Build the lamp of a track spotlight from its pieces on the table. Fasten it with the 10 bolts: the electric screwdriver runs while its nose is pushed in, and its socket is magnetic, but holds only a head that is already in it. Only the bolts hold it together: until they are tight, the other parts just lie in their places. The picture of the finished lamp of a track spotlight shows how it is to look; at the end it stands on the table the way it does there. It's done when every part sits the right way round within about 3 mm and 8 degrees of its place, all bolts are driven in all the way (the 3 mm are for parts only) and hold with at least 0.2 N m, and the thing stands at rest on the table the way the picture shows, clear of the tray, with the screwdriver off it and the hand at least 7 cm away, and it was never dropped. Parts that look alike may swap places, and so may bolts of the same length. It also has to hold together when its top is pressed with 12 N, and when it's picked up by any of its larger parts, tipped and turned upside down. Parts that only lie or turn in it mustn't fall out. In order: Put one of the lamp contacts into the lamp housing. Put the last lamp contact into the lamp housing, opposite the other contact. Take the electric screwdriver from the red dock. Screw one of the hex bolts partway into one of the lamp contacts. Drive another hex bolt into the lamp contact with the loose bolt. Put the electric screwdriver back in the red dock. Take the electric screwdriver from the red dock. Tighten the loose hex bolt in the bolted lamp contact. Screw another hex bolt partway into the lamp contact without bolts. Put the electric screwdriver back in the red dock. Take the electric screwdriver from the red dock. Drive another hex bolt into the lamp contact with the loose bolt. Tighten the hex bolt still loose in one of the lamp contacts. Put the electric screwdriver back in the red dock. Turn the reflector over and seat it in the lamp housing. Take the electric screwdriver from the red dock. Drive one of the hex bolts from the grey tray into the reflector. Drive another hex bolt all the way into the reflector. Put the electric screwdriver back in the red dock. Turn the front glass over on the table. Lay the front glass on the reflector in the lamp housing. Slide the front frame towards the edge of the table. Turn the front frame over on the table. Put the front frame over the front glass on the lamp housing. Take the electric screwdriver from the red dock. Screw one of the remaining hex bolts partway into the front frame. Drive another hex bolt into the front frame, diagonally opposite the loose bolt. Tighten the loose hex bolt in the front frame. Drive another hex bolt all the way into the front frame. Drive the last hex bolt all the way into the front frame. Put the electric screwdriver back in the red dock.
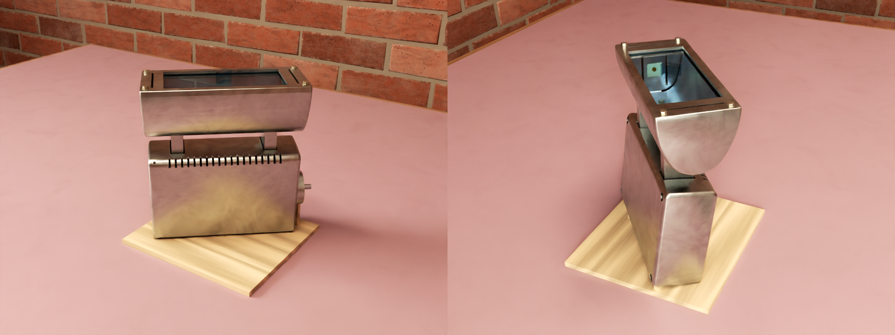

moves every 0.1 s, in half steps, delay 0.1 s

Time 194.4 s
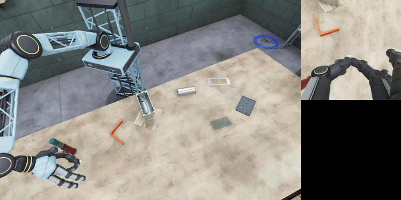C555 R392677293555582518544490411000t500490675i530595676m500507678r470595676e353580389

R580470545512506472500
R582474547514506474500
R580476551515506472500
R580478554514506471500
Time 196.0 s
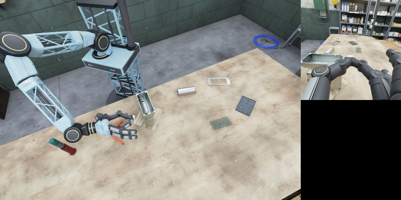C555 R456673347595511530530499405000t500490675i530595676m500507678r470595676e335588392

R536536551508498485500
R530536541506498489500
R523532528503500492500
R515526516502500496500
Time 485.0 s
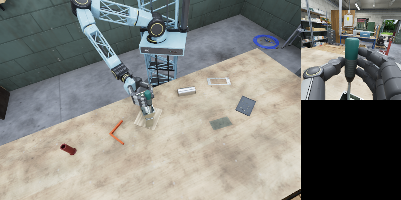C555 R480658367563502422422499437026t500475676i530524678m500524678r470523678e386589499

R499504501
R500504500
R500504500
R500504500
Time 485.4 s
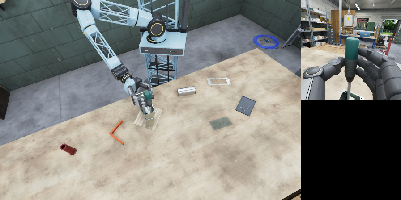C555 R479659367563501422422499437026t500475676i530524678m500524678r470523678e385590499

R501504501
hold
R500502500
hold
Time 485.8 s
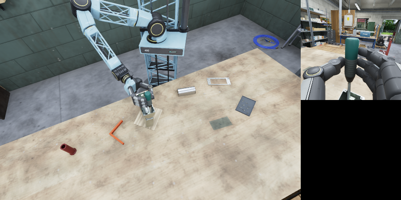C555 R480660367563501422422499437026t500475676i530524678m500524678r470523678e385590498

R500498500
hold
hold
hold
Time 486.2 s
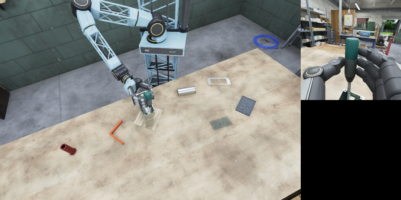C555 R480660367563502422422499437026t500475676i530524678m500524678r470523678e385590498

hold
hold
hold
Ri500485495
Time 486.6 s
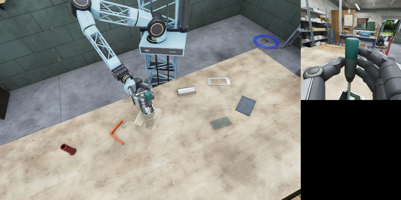C555 R480660367563502422422499437026t500475676i530524678m500524678r470523678e385590498

hold
hold
R500502500
R500506500
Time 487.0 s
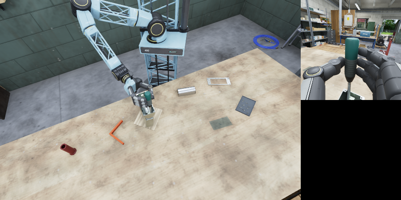C555 R480660367563501422422499437026t500475676i530524678m500524678r470523678e385590498

R500510500
hold
R499508501
hold
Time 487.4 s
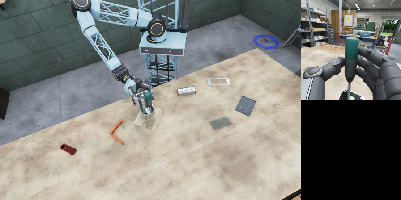C555 R480661367563501423423499437026t500475676i530524678m500524678r470523678e385591498

R500506500
hold
hold
hold
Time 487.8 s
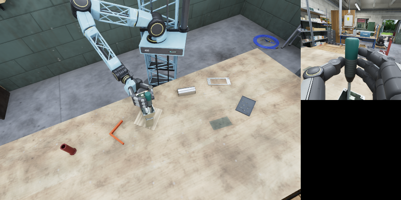C555 R480661367563501423423499437026t500475676i530524678m500524678r470523678e385591498

R500506500
hold
hold
hold
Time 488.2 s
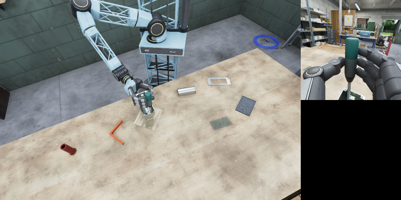C555 R480661367563501423423499437026t500475676i530524678m500524678r470523678e385591498

hold
hold
R499506501
hold
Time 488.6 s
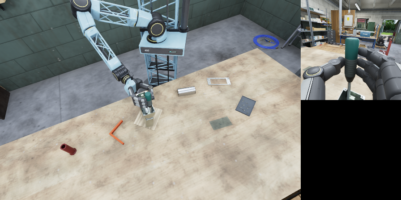C555 R480661367563501423423499437025t500476675i530525678m500524679r470524679e385591498

Rt500521492i500484494m500484494r500484494
hold
hold
R500506500t500523491m500485495
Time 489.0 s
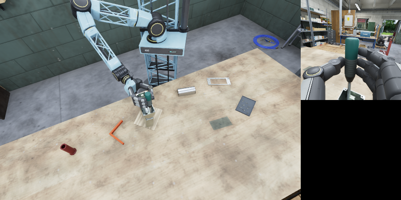C555 R480661367563501423423499437025t500475676i530524678m500523678r470523678e385591498

Ri500486495r500485495
hold
hold
hold
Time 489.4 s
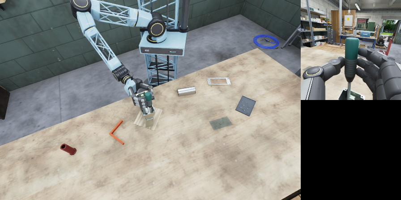C555 R480661367563501423423499437025t500475676i530524678m500523678r470523678e385591498

hold
hold
hold
hold
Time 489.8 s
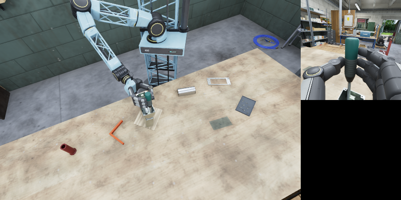C555 R480661367563501423423499437025t500475676i530524678m500523678r470523678e385591498

R500506500
hold
hold
hold
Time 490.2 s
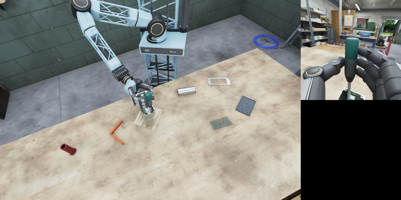C555 R480661367563501423423499437025t500475676i530524678m500524678r470523678e385592498

hold
hold
hold
hold
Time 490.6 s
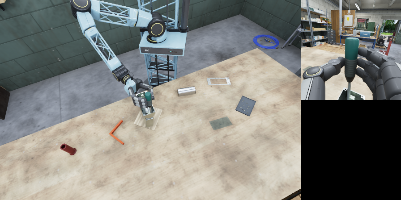C555 R480661367563501423423499437025t500475676i530524678m500523678r470523678e385592498

hold
hold
hold
hold
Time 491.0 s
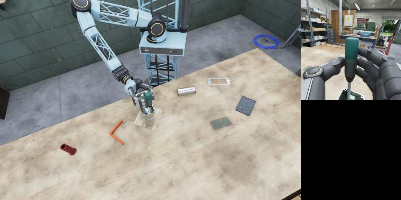C555 R480661367563501423423499437025t500475676i530524678m500523678r470523678e385592498

hold
Re601366414
hold
hold
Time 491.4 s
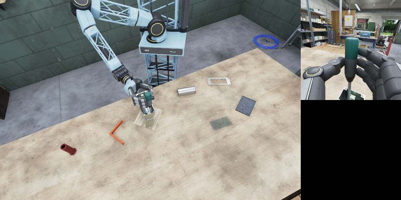C555 R480662367564501423423499436025t500475676i530523678m500524678r470524678e393579490

Rt500525489i500488496r500485495
hold
R499506499
Ri500487496
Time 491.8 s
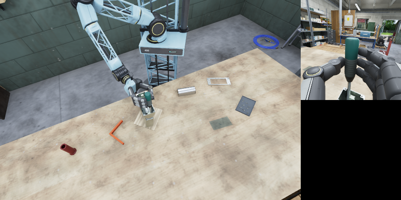C555 R480662367563501423423499437025t500475676i530524678m500524678r470523678e397575487

Rt500524490
hold
hold
hold
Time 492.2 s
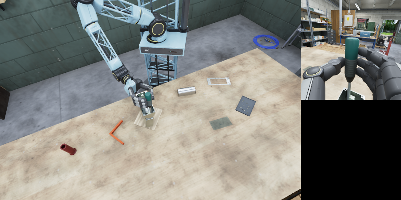C555 R480662367563501423423499437025t500475676i530524678m500524678r470523678e397575487

hold
hold
hold
hold
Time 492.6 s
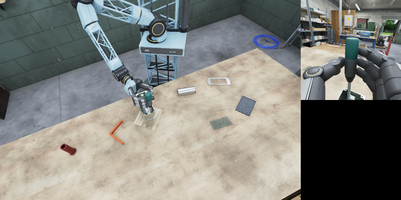C555 R480662367563501423423499437025t500475676i530524678m500524678r470523678e397575487

hold
hold
hold
hold
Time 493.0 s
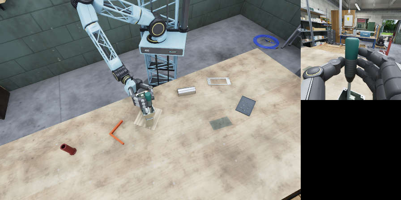C555 R480662367563501423423499437025t500475676i530524678m500524678r470523678e397575487

hold
hold
hold
hold
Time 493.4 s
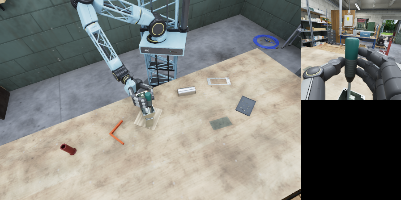C555 R480662367563501423423499437025t500475676i530524678m500524678r470523678e397575487

hold
hold
hold
hold
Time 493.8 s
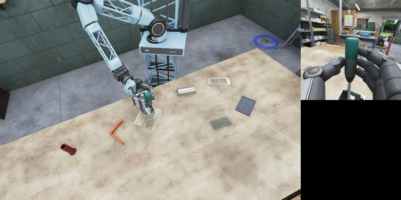C555 R480662367563501423423499437025t500475676i530524678m500524678r470523678e397575487

hold
hold
hold
hold
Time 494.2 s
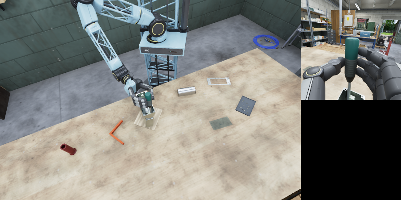C555 R480662367563501423423499437025t500475676i530524678m500524678r470523678e397575487

hold
hold
hold
hold
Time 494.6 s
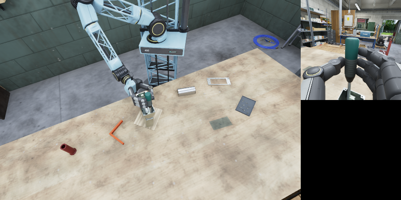C555 R480662367563501423423499437025t500475676i530524678m500524678r470523678e397575487

hold
hold
hold
hold
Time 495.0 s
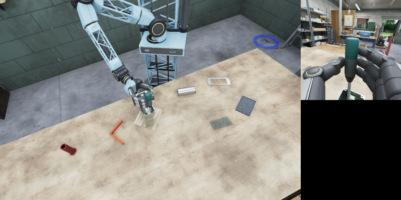C555 R480662367563501423423499437025t500475676i530524678m500524678r470523678e397575487

hold
hold
hold
hold
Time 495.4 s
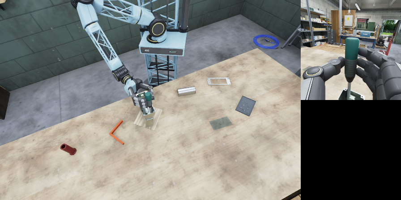C555 R480662367563501423423499437025t500475676i530524678m500524678r470523678e397575487

hold
hold
hold
hold
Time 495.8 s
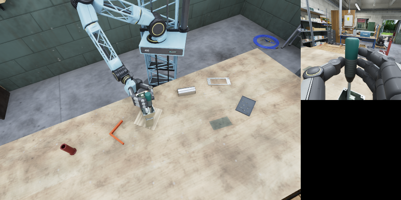C555 R480662367563501423423499437025t500475676i530524678m500524678r470523678e397575487

hold
hold
hold
hold
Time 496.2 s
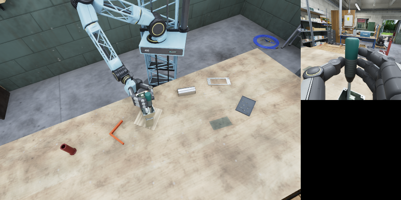C555 R480662367563501423423499437025t500475676i530524678m500524678r470523678e397575487

hold
hold
hold
hold
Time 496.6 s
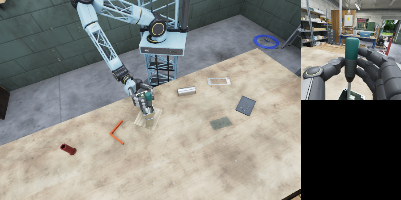C555 R480662367563501423423499437025t500475676i530524678m500524678r470523678e397575487

hold
hold
hold
hold
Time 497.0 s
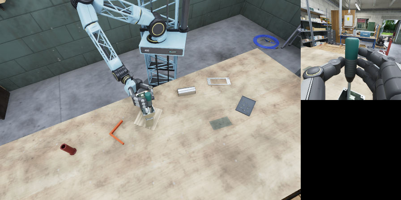C555 R480662367563501423423499437025t500475676i530524678m500524678r470523678e397575487

hold
hold
Ri500486495
hold
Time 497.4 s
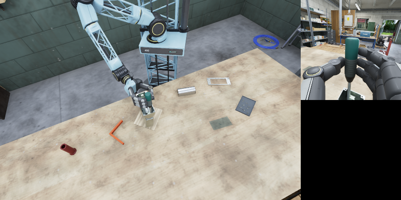C555 R480662367563501423423499437025t500475676i530524678m500524678r470523678e397575487

hold
hold
hold
hold
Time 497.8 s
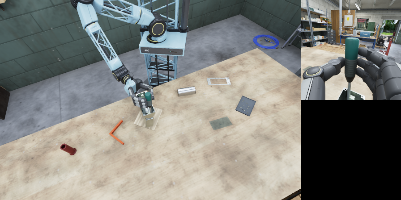C555 R480662367563501423423499437025t500475676i530524678m500524678r470523678e397575487

hold
hold
R500504500
R500500500
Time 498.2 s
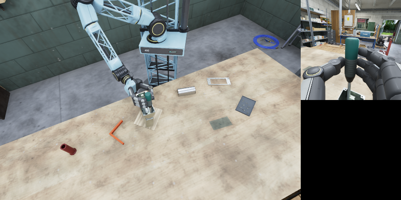C555 R480661367563501423423499437025t500475676i530524678m500524678r470523678e397574487

R500496500
R500492500
R500484500
R501470501
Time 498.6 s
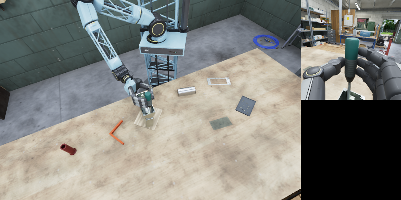C555 R480660367563502422422499437025t500475676i530524678m500524678r470523678e399572488

R503456503
R504452502
R506450500499498501500
R510450499497494506500
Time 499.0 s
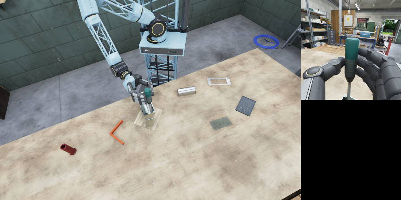C555 R480650367564502423423498436025t500475676i530524678m500524678r470523678e404564492

R514458498495490510500
R521470494492484512500
R530484491489478518500
R539496491485472522500
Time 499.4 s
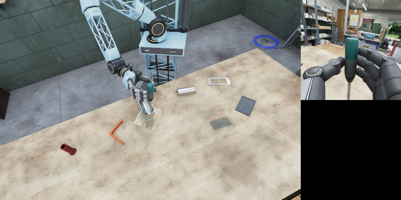C555 R485643366572505430431488428025t500475676i530524678m500524678r470523678e410558491

R548508493484466526500
R554518491482462530500
R558522489480458532500
R558526489479458530500
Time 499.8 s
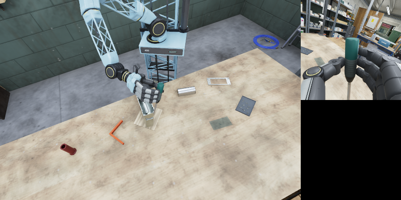C555 R497647365586514452459464416025t500475676i530524678m500524678r470523678e414559480

R558526492478458529500
R558528495478458529500
R558526495476456527500
R558528495476456527500
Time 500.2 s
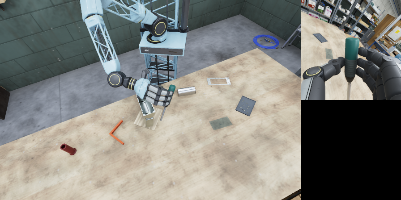C555 R510653364594527477496445417025t500475676i530524678m500524678r470523678e420561465

R558528495475456526500
R560526496476456525500
R561528498476456525500
R559528499475456523500
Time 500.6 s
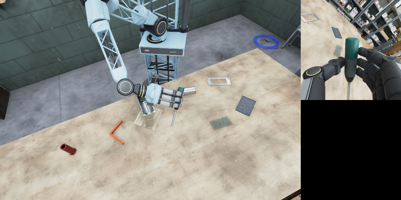C555 R522660364591542503533433433025t500475676i530524678m500524678r470523678e431563451

R558530501475454520500
R557530502475454520500
R558532503475454520500
R561530506477454519500
